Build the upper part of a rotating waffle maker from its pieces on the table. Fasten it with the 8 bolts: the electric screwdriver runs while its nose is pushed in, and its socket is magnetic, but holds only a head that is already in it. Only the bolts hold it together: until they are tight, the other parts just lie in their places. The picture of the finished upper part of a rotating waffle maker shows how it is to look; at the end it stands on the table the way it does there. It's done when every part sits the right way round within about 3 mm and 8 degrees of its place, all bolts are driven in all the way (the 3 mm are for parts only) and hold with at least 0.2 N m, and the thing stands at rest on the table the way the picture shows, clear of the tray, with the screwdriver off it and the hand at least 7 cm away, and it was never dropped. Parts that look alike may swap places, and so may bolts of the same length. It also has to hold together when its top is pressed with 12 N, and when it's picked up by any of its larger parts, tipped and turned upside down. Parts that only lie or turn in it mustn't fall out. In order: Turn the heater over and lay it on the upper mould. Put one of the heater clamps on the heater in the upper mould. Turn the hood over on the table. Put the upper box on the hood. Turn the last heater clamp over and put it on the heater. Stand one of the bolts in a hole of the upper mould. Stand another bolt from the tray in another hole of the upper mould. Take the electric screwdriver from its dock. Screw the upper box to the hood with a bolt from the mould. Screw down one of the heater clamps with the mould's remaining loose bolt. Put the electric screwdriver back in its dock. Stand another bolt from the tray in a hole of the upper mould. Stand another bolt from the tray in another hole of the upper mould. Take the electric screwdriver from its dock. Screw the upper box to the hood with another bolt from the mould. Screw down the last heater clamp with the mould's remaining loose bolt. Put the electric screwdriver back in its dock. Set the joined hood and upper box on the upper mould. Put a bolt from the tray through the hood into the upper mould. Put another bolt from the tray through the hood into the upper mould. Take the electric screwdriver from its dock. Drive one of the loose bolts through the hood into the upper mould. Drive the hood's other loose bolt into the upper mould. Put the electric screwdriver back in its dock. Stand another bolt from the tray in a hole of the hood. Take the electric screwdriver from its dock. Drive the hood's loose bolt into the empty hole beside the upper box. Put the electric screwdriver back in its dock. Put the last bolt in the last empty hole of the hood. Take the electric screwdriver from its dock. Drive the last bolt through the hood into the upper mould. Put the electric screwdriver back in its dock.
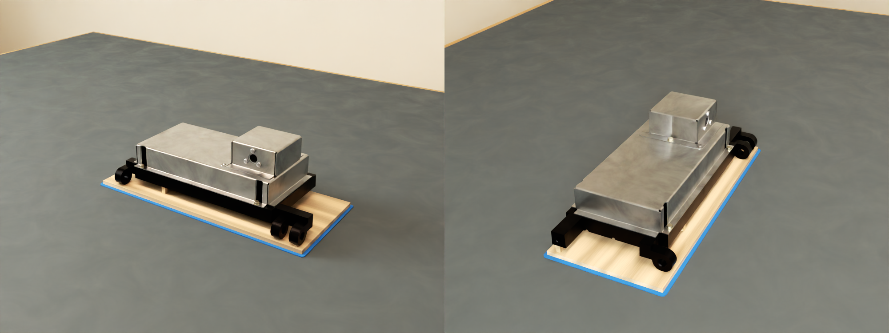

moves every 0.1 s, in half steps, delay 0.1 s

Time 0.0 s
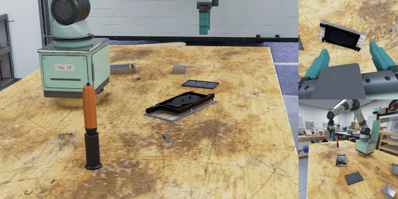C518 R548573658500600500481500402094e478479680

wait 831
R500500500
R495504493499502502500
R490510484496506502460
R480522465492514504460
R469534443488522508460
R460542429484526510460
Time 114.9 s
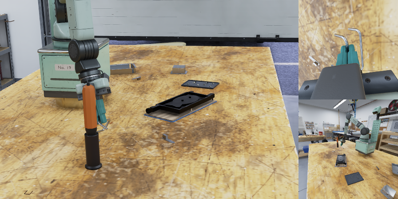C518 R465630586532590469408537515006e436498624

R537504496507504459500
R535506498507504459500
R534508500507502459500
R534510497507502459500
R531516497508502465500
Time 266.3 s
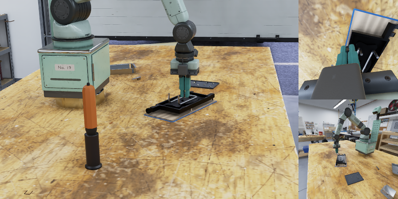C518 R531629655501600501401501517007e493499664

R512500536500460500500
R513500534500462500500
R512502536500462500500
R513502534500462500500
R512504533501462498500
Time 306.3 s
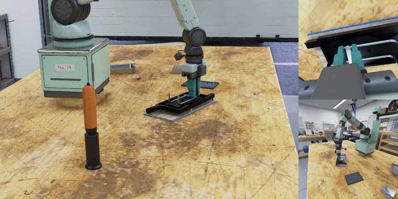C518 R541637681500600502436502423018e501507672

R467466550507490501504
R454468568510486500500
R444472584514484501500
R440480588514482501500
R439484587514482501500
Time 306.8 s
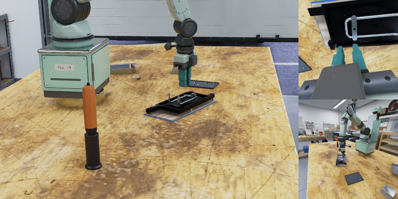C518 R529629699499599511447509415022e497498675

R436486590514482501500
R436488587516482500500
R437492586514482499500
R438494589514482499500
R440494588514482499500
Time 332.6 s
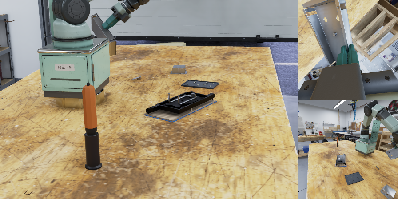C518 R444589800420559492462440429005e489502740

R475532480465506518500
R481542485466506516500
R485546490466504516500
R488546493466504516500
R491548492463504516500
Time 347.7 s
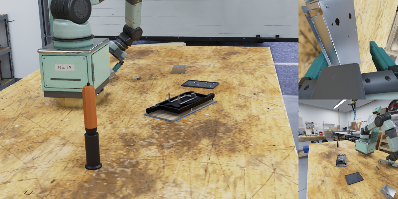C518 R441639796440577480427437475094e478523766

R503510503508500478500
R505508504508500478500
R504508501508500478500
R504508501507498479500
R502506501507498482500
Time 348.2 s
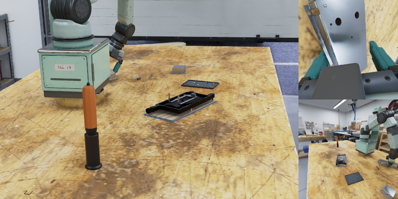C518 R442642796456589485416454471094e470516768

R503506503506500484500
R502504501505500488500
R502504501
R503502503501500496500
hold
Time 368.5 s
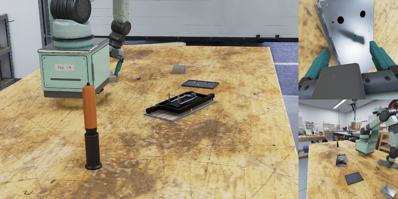C518 R445642797465593488412463470094e466514769

R534468510505490497500
R555460514509482495486e516474474
R579458521512474495500
R593462522514468493500
R600468523515466491500
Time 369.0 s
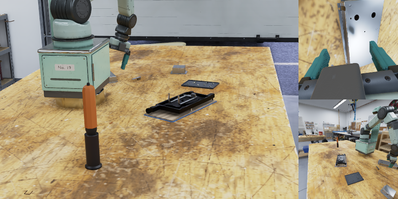C518 R462632801471595490418470451080e471508763

R603476523513466490500
R603486523512466492500
R604490521510466490500
R604494521512466489500
R607494524512464489500
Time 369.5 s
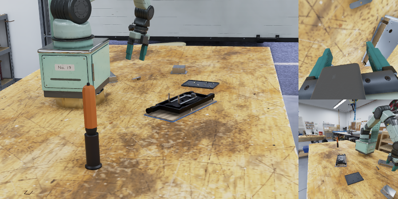C518 R486628806480598493434482427080e479511759

R603498523510464490500
R602500524509466489500
R605502524509466489500
R606506522507464488500e538552492
R606516522507464488500
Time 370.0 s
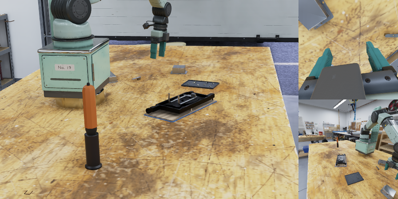C518 R517628813492600497463495407080e488522757

R597524520506468489500
R580532516505474491500
R554534513504482493500
R529532509502490494500
R512524505
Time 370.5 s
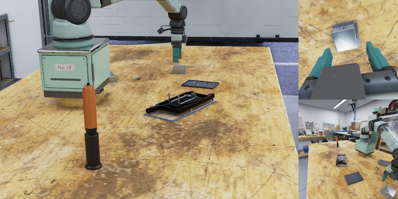C518 R535635816499600500482500402080e493538758

R502512501501498498500
hold
hold
hold
hold
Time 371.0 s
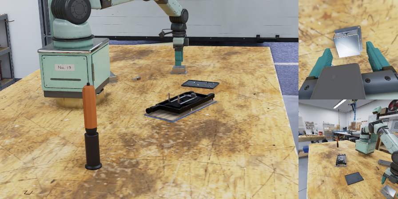C518 R535637816500600500483500401080e493539758

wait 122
R500504500
R499510502
R499518502
R499526502500500503500
R499530502
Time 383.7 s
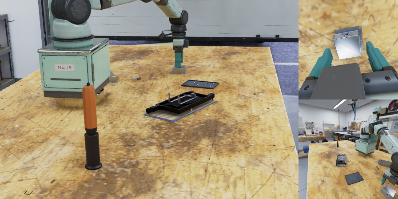C518 R535641816500600500483500401080e493542758

R500530503
R500524503
R502514501
R500508500
R500504500
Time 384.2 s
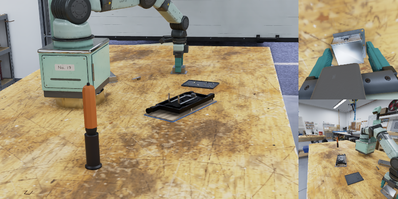C518 R535646817499600500483500401080e493548759

R500500500500500500460
R500500500500500500460
R500500500500500500460
R500500500500500500460
R500500500500500500460
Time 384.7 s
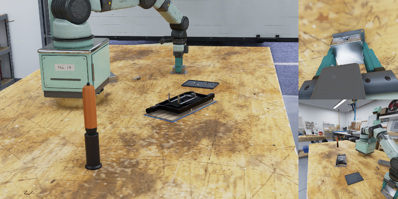C518 R535646817499600500483500401059e493548759

R500500500500500500490
R500500500500500500490
R500500500500500500490
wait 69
R500498500
R500494500
R500486500500498500500
R494480498500492500500
R487474494500482500500
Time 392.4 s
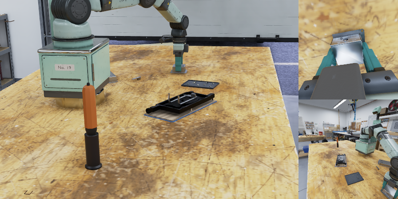C518 R534643816499600500487500401059e493545759

R481474492500472500500
R476474491500466500500
R473478488500462500500
R470478489500462500500
R469482487500460500500
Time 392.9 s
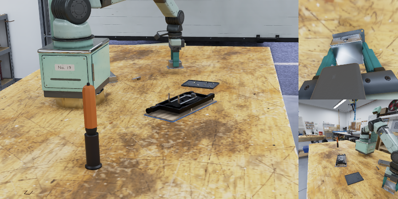C518 R527637814499600500520500402059e493533756

R469486487500460500500
R469488487500462500500
R466486488500462500500
R467486486500462500500
R469488485499462502500
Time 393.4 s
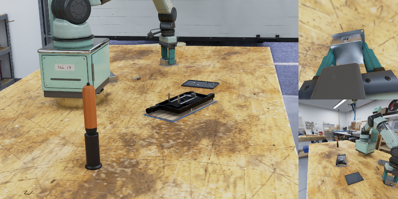C518 R519634810500600500553500415059e493524753

R467490486499460502500
R469492485500460500500
R466490485500460500500e504478483
R466492485500460500500
R466494485500462500500
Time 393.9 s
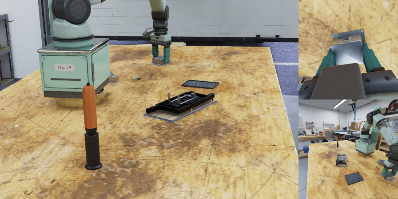C518 R510632807500600500580500440059e493518749

R465494486502462501500
R465492486500460500500
R466492485500460500500
R466494485500460500500
R467494486500462500500
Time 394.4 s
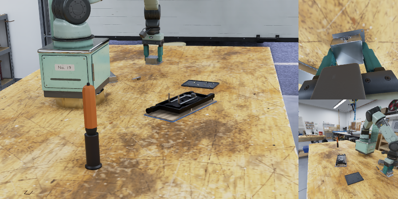C518 R501630803500600501596500472059e492513747

R467492486500462500500
R466494485499462502500
R466496485500460500500
R466496485500462500500
R466496485500462500500
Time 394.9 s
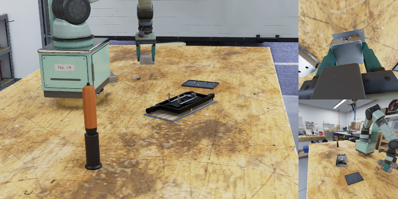C518 R493629799500600500600500504059e491509745

R466496485500460500500
R465498486500460500500
R463498485500460500500
R463500485500460500500
R466500488500462500500
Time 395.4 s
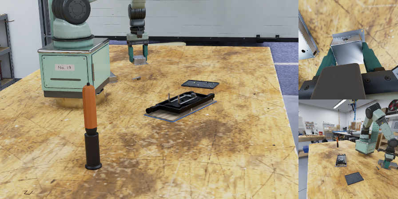C518 R484628796500600501592500539059e489506744

R463498488499462502500
R465498486499462502500
R466500485500460500500
R464500484500460500500e497494497
R464498484500460500500
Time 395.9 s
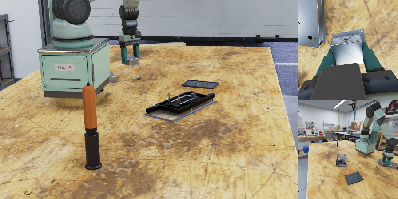C518 R474628792500600500572500569059e488505744

R464498484500460500500
R466500485500462500500
R466502485500462500500
R466502485500460500500
R466500485500460500500
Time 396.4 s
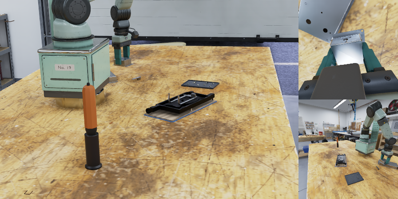C518 R464629788500600500540500592059e486503745

R466502485500460500500
R466504485500462500500
R465504486500460500500
R466504485500460500500
R467504486500462500500e494504511
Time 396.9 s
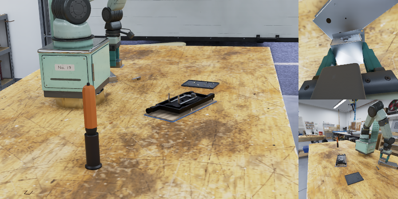C518 R456630784500600500508500600059e483503748

R465506486500462500500
R466510488500460500500
R469514487500462500500
R473518488500468500500
R476520491500474500500
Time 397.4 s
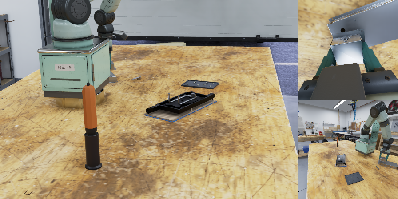C518 R447633781500600501472500596059e481505753

R485520496500484500500
R494516498
hold
R500502500500500500500
hold
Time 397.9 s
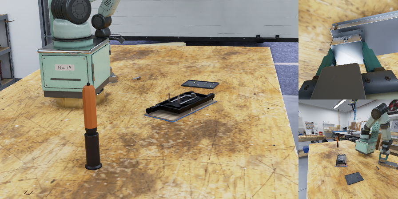C518 R446636781500600500468500595059e480508755

hold
hold
hold
R500498500
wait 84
R500502500
R503504500
R503506500
R503508500
R500508500
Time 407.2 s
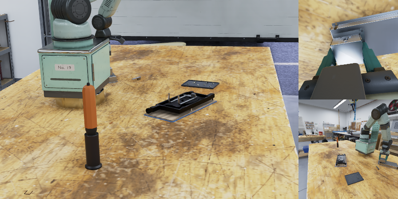C518 R446638780500600500468500595059e481509756

R500508500
R500508500
R501506498
R501504498
hold
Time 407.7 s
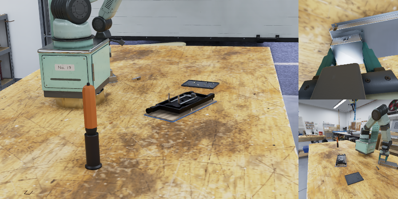C518 R446639780500600500467500595059e481510756

R500500500
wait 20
R502500501500500500521
hold
hold
hold
hold
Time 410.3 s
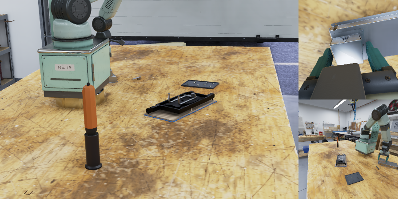C518 R446639781500600500467500595080e481510756

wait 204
R498498499
R498492499
R500484500
R507474504501504498500
R519468508503510500500
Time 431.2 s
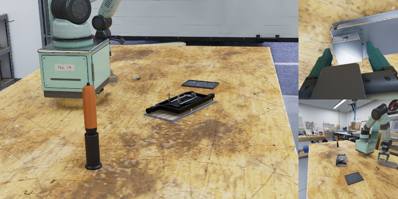C518 R447635781501600501469499595080e480507755

R537468515503518503500
R553474520505528504500
R563482518506536505500
R564490511506538508492
R563496508505538509500
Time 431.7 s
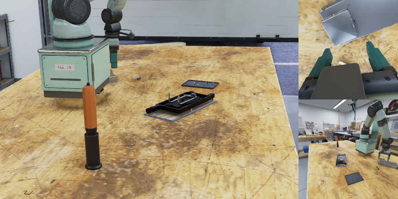C518 R462630784497600506498494600072e487503744

R561500504504536511500
R557502500505536512500
R552504496504538514500
R548508493503536515500
R544510490503534515500
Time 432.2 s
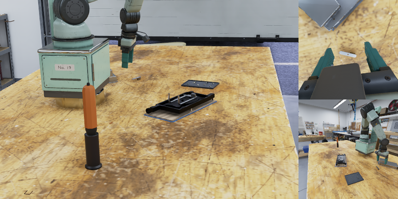C518 R476631784487598512531492595072e497507732

R540512486503536518500
R538512485505536519500
R531514484505534519500
R524518486505532519500
R513524490505526519500
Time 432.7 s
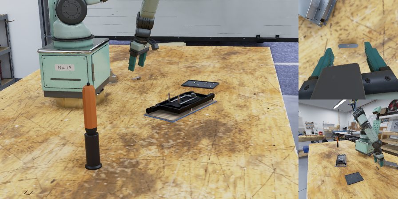C518 R484634780477595521558496582072e508516717

R504528495503520515500
R498528499501512508500
R496522502500504503500
R496512502
hold
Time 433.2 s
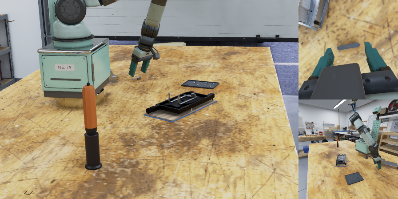C518 R484640780472593525565500576072e511523714

R501500498500500500500
hold
hold
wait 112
R499506502
R497512503
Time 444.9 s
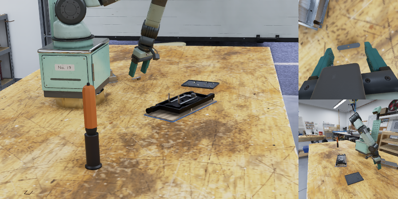C518 R484641780472593524565500576072e511523714

R496516502
R497518503
R497516503
R497512503
R499510502
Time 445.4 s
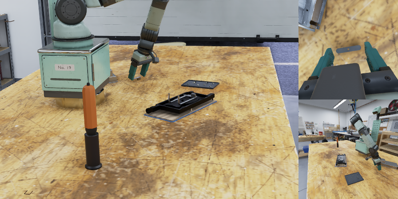C518 R483645780472593525565500576072e511526717

R499508502
R499506502
R499504502
hold
hold
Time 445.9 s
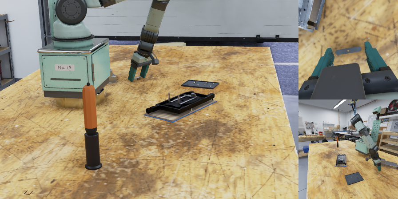C518 R483646781472593525565500576072e511527718

R500500500500500500497
hold
hold
R499500502500500500497
hold
R500500500500500500497
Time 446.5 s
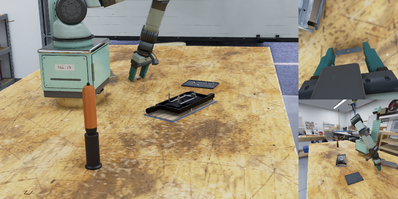C518 R483646781472593524565500576066e511527719

hold
R500500500500500500497
hold
R500500500500500500497
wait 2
R500500500500500500497
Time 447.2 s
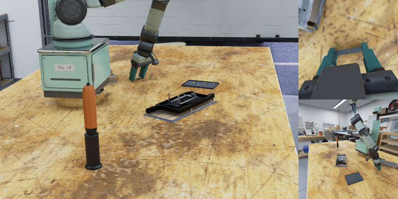C518 R483646781472593524565500576059e511527718

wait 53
R500498500
R500494500
R500488500498500499500
R500486500495502496500
R500486500489502491500
R500490497481504485500
